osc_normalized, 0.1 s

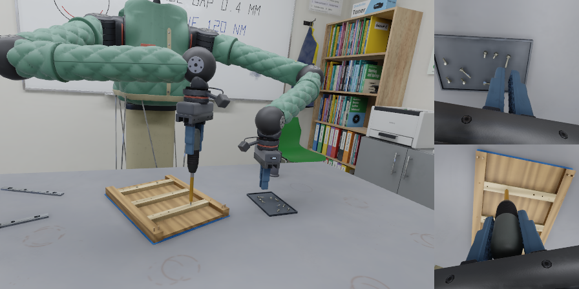R 794 23 187, 0 0 -100, 71 -71 0, 31. L 748 274 50, 0 3 -100, -99 16 1, 7. Camera 1452 -152 362, -91 33 -23, 33 94 7

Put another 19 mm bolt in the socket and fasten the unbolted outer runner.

[0.002, 0.000, -0.010, 0.000, 0.000, 0.000, 1.00, 0.000, 0.000, 0.000, 0.000, 0.000, 0.000, 0.84]
